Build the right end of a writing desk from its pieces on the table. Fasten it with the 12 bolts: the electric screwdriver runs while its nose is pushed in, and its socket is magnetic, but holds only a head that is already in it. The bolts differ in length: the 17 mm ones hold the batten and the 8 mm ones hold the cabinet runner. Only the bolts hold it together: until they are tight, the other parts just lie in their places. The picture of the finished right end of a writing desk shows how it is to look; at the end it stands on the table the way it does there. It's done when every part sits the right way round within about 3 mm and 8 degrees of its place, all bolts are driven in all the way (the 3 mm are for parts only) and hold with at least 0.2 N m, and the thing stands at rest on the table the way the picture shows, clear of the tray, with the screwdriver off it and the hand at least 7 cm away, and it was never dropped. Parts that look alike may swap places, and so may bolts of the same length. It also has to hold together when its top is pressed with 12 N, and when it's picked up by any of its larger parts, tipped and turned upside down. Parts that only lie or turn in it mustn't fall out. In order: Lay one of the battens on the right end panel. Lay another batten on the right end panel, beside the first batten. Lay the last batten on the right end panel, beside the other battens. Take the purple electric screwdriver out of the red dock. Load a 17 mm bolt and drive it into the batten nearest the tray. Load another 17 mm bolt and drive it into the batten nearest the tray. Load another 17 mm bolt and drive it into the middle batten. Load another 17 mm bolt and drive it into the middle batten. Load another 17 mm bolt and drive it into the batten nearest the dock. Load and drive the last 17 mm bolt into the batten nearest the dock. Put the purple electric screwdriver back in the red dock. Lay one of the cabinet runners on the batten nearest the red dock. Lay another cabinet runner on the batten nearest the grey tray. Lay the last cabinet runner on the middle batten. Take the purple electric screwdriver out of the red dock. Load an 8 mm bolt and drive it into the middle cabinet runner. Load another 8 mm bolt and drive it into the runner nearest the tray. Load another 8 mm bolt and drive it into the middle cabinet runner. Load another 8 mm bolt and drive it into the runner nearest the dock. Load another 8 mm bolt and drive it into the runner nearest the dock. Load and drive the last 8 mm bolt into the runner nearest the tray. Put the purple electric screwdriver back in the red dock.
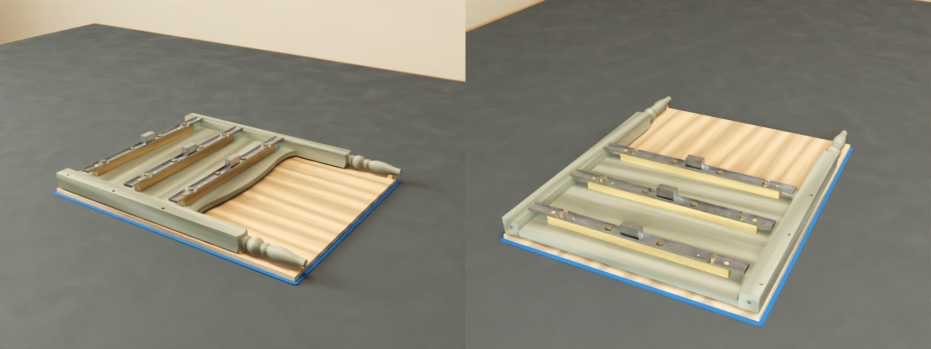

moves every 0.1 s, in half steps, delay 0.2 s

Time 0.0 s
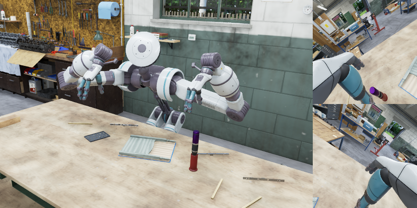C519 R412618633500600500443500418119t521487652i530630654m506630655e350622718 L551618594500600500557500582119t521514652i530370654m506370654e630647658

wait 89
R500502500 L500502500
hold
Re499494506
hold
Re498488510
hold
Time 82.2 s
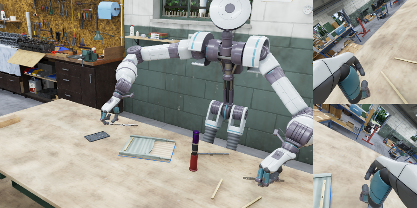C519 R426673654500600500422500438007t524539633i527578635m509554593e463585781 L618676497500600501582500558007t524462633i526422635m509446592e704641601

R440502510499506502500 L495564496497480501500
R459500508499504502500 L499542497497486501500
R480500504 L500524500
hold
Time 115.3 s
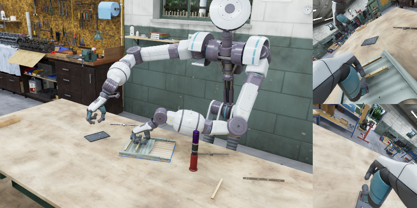C519 R409674658500600500418500442007t524539633i527578635m509554593e462586780 L478704644493600501599507490000t525453633i527429635m509445580e620662627

L499510508
L498508505
L499506502
L500504500
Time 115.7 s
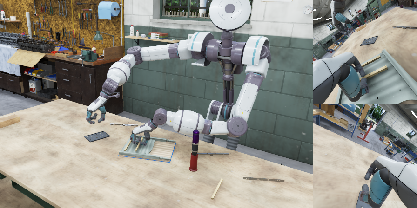C519 R409674658500600500418500442007t524539633i527578635m509554593e462586780 L478705645494600501599507490000t525453633i527429635m509445580e619663628

hold
L501504503
hold
L501504503
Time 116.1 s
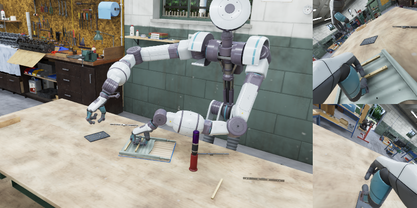C519 R409674658500600500418500442007t524539633i527578635m509554593e462586780 L478706645493600501599507490000t525453633i527429635m509445580e619663628

L500504500
L500504496
L498504495
hold
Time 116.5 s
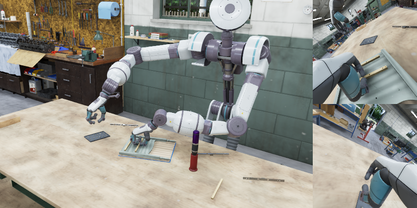C519 R409674658500600500418500442007t524539633i527578635m509554593e462586780 L478707645493600501599507490000t524453633i527429635m509445580e619663628

L501502498t500497499
L502502501
L501504503
L500504500
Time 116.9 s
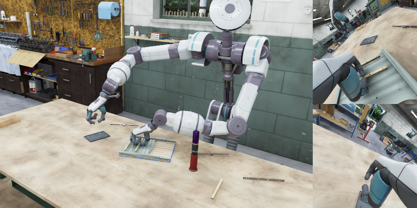C519 R409674658500600500418500442007t524539633i527578635m509554593e462586780 L478707645493600501599507490000t524453632i527429635m509445580e619663628

hold
hold
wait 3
Le501520538
hold
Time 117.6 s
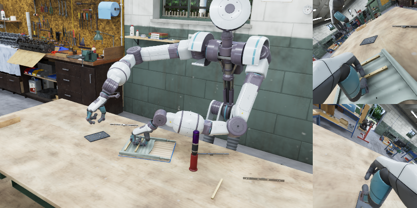C519 R409674658500600500418500442007t524539633i527578635m509554593e462586780 L478707645493600501599507490000t524453632i527429635m509445580e619663628

hold
hold
Lt500499499i500502499
Lt499500500i500500501
Lt500501500i500499500
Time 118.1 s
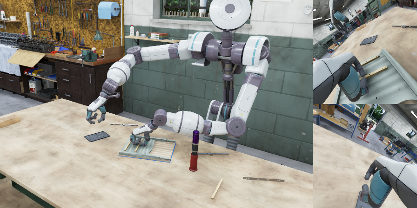C519 R409674658500600500418500442007t524539633i527578635m509554593e462586780 L478707645493600501599507490000t524453632i527429635m509445580e619665633

hold
L500502500t500501500i500498500
Lt500502500i500498500
Lt500503500i499497500
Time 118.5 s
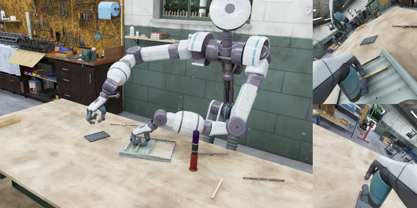C519 R409674658500600500418500442007t524539633i527578635m509554593e462586780 L478707645493600501599507490000t524454632i527428635m509445580e619665633

Lt500504500i499497500
hold
Lt500503501
hold
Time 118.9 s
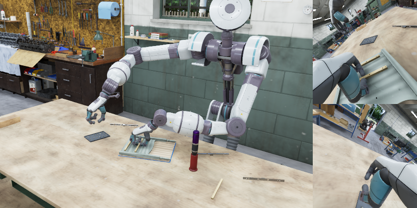C519 R409674658500600500418500442007t524539633i527578635m509554593e462586780 L478707645494600501599507490001t524456632i527425634m509445580e619665633

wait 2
Li500501500
Lt500500501
Le501508518
Lt501504501i500498500m500501503
L500500500t501505502m500501507
L500496500t501507502i500498501m500500507
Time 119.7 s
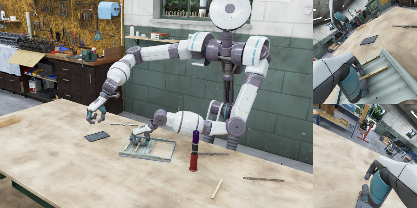C519 R409674658500600500418500442007t524539633i527578635m509554593e462586780 L478707645494600501599507490002t524457632i527425635m509445580e619666634

L500492500m500500508
L501486498t500504501m500500507
L499474497t499500500
L494468499t500498499
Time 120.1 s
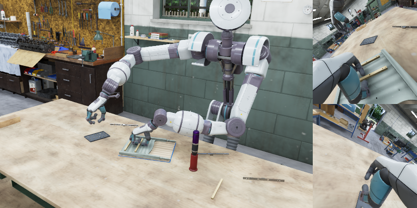C519 R409674658500600500418500442007t524539633i527578635m509554593e462586779 L478706646494600501599506490008t525463634i527423635m509445587e619666635

L478466501
L461468500e458476490
L442472498t500499500e442454467
L435480497e439440455
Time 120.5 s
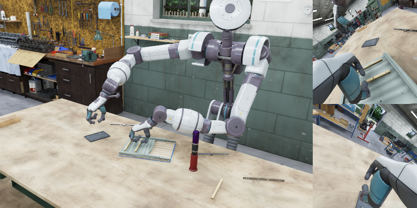C519 R409674658500600500418500442007t524539633i527578635m509554593e462586780 L475699645493600501599507490007t524462633i527423636m509446592e614663633

L444484497e446442458
L463490499e465458471
L483494499
hold
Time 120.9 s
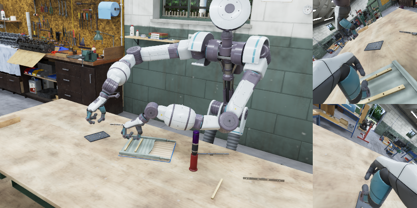C519 R409674658500600500418500442007t524539633i527578635m509554593e462586780 L464695645494600501599506490007t524462633i527423636m509446592e605654626

hold
hold
hold
hold
